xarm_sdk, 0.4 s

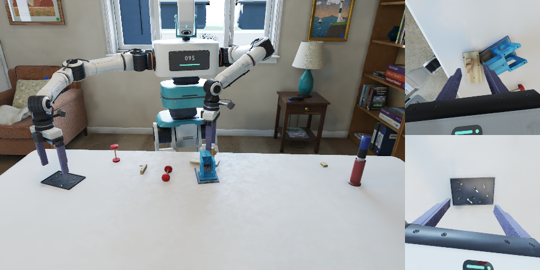R 439 -617 83, 0 0 -100, 69 72 0, 119. L 438 29 105, -1 -2 -100, 87 -50 0, 61. Base. Camera 1511 -279 642, -89 22 -40, 24 97 0
right.set_servo_cartesian([438.6, -616.9, 82.5, -179.9, -0.1, 136.1])
right.set_gripper_position(793)
left.set_servo_cartesian([438.5, 29.1, 104.5, 180.0, 1.2, 60.1])
left.set_gripper_position(402)
base.move(0.0, 0.0, 0.0)

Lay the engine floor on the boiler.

right.set_servo_cartesian([438.1, -617.1, 82.6, -179.9, 0.0, 136.0])
left.set_servo_cartesian([437.9, 28.3, 88.3, 181.7, 1.7, 60.0])
base.move(-0.1, 0.1, 0.0)
